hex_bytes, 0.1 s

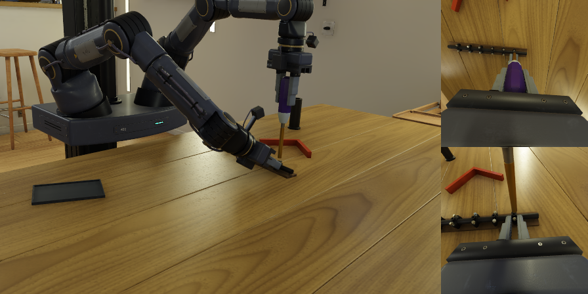R 159 373 1059, 68 53 51, 60 0 -80, 11. L 175 201 1067, -1 100 0, 60 1 -80, 31. Base. Camera 397, 1 30 95, 100 -5 0

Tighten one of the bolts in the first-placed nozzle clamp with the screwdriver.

800800800800800800ECF800800800800800800FFF800800800
